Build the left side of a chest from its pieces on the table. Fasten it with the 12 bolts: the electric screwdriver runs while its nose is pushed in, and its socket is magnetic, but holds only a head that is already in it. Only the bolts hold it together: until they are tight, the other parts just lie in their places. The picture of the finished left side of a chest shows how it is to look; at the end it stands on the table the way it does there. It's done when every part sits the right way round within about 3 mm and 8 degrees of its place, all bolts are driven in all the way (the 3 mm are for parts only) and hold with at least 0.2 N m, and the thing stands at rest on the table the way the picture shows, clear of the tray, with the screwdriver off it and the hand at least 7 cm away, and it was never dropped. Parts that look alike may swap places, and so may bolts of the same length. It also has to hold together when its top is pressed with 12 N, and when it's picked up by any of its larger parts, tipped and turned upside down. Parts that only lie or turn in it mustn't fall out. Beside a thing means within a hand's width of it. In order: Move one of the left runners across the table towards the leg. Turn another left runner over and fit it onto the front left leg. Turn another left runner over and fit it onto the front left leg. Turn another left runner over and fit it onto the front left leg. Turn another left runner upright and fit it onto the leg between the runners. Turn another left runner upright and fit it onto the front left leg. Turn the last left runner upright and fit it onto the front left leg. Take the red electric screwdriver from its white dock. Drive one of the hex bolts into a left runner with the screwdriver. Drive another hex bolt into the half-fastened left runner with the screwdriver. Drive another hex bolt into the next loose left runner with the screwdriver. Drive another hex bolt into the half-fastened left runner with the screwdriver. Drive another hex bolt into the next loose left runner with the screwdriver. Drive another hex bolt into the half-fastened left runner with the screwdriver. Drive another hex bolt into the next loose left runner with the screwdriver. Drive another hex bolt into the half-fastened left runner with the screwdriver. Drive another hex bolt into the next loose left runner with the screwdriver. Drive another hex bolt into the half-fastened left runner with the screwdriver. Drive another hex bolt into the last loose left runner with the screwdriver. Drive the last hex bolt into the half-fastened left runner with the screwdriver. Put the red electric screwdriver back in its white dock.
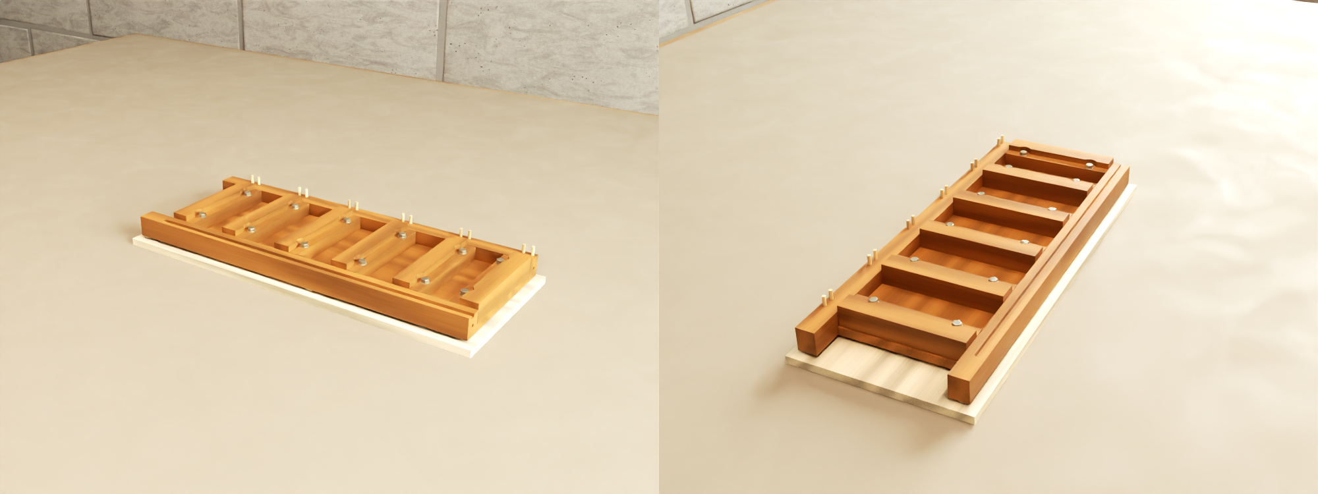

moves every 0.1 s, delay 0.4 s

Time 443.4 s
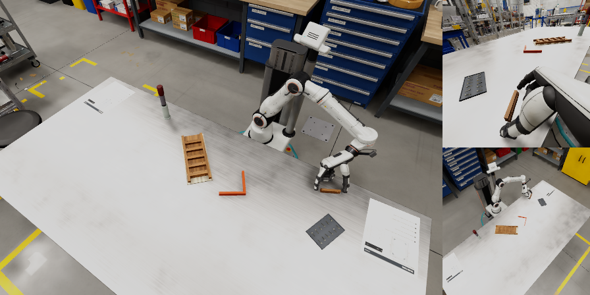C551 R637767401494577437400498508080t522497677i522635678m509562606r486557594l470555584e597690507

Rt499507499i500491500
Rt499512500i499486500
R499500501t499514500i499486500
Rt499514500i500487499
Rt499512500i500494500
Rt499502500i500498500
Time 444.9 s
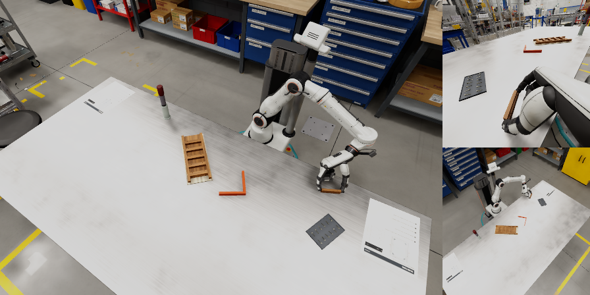C551 R637767401494577437400498508058t522510677i521618678m509561600r486557590l471556580e597690507

Rm500500496r500501496l500501497
Rm500501497
Rr499502498l499501498
Rm500502498
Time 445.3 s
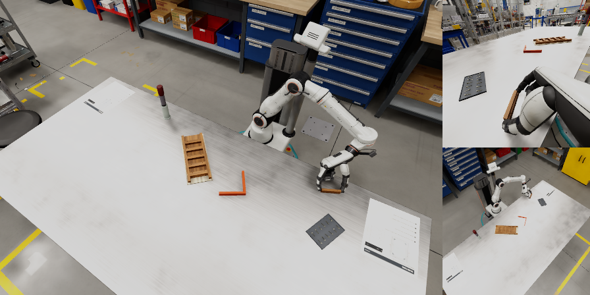C551 R637767401494577437400498508058t522511677i521618678m509562594r486558585l470557576e597690507

R499500500t500516500r499502499l500501499
R500494500501500500500r500502499
R500486500501499501500
R500482500503497502500
R500483499505495504500
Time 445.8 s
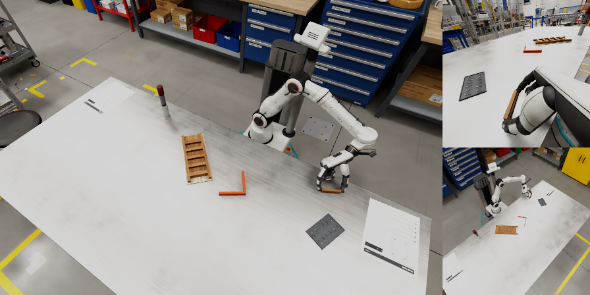C551 R637767401494577437400498508059t522511677i521618678m509563590r486559580l469559572e597690507

R499488498508493507500
R499493498510491509500
R500497498510490510500
R500498498510489510500
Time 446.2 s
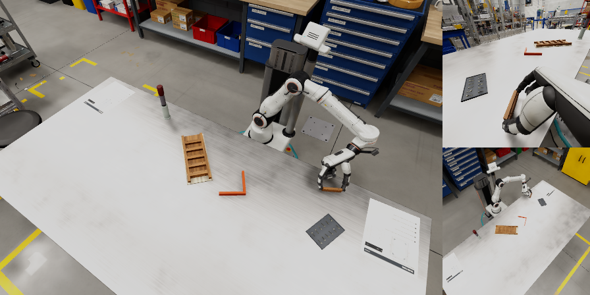C551 R637762401494579439400497505059t522511677i521618678m509564589r486561580l469560572e596689508

R500499498510489510500
R500498497510490509500
R501498497511490509500
R502498498511490510500
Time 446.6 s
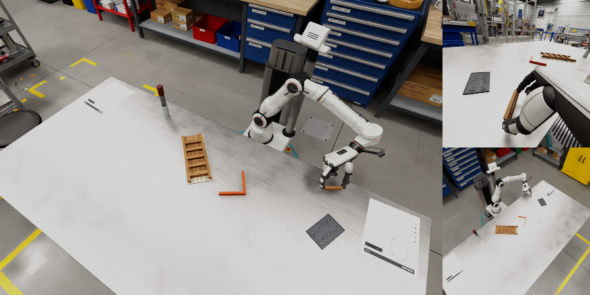C551 R637760401491586450402484491059t522511677i521618678m509564589r486561580l469560572e596690507

R502497498510490510500
R501497498510489509500
R501497498510489509500
R501497498510489510500
